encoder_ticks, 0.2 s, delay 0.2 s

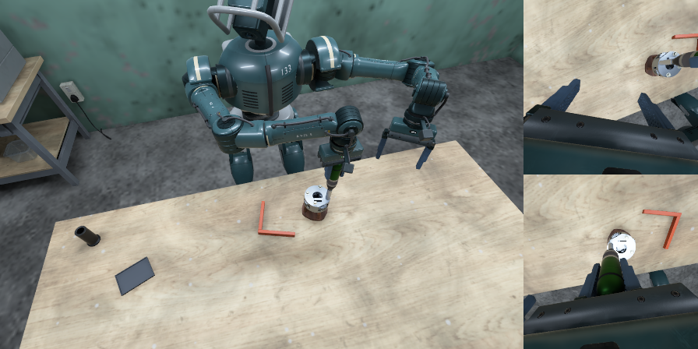R joints 96 -11 -82 66 93 -99 78, 431 133 244, 0 0 -100, 0 -100 0, 34. L joints 77 70 -56 109 92 -97 3, 444 327 268, 22 -15 -96, -57 -82 -1, 104. Torso joints 355. Base. Camera 872 -152 907, -59 8 -80, 21 98 -5
3141,1926,1116,2804,3101,924,2934,34,2922,2846,1414,3292,3095,945,2083,104,355,0,0,2048

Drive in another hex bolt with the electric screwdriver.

3061,1898,1249,2789,2963,821,2923,0,2943,2835,1421,3277,3104,920,2083,104,340,0,0,2048
